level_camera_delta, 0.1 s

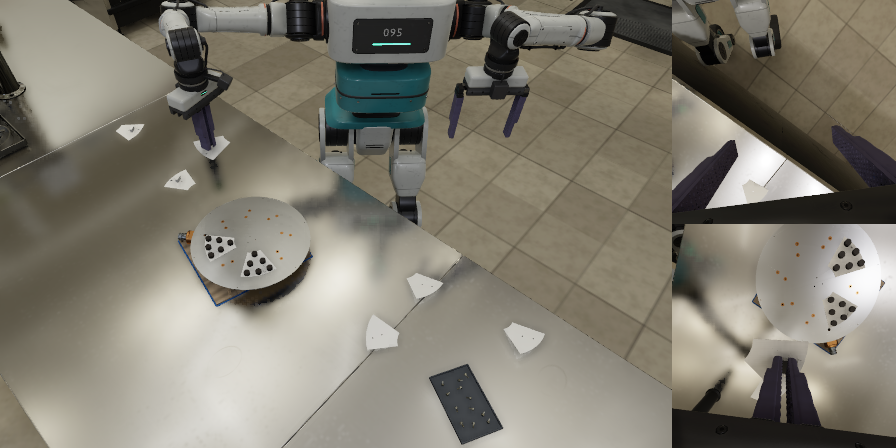R -302 769 921, 0 100 1, -51 1 -86, 7. L 363 745 947, 0 100 0, 100 0 5, 128. Base. Camera 1025, 1 76 65, 100 -1 0

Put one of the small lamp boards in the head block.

R509526464499494500493 L500500500 B500500500
